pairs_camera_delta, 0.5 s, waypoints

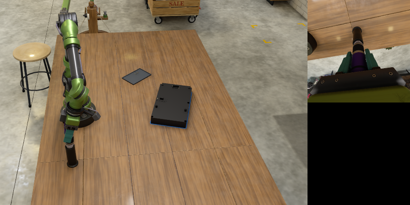R -344 132 1420, -32 78 54, 15 60 -78, 39. Camera 1902, 3 -79 -61

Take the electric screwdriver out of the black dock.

position x=+2 y=-52 z=-42 rotation rx=+0.4 ry=+0.2 rz=-0.2 grip=-10
